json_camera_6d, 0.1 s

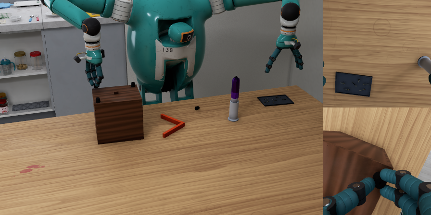R -269 -103 1715, 1 89 45, -60 -36 72, 5, tips 0 -11 145, 12 12 146, -12 11 146. L 511 -168 1747, 2 89 45, -96 13 -23, 126, tips 0 75 145, 12 -74 147, -12 -74 147. Base. Camera 1650, -1 -89 -45
{"right": {"position": [-0.269, -0.103, 1.715], "rotation": [-0.802, 0.274, -0.531, -0.598, -0.356, 0.719], "gripper": 0.005, "thumb": [0.000, -0.011, 0.145], "index": [0.012, 0.012, 0.146], "middle": [-0.012, 0.011, 0.146]}, "left": {"position": [0.511, -0.168, 1.747], "rotation": [0.263, 0.428, -0.865, -0.965, 0.134, -0.227], "gripper": 0.126, "thumb": [0.000, 0.075, 0.145], "index": [0.012, -0.074, 0.147], "middle": [-0.012, -0.074, 0.147]}, "base": [0.000, 0.000, 0.000]}

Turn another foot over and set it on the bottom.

{"right": {"position": [-0.270, -0.097, 1.717], "rotation": [-0.800, 0.275, -0.533, -0.600, -0.353, 0.718], "gripper": 0.000, "thumb": [0.000, -0.007, 0.144], "index": [0.012, 0.009, 0.145], "middle": [-0.012, 0.009, 0.145]}, "left": {"position": [0.511, -0.168, 1.747], "rotation": [0.267, 0.425, -0.865, -0.964, 0.134, -0.231], "gripper": 0.126, "thumb": [0.000, 0.075, 0.145], "index": [0.012, -0.074, 0.147], "middle": [-0.012, -0.074, 0.147]}, "base": [0.000, 0.000, 0.000]}
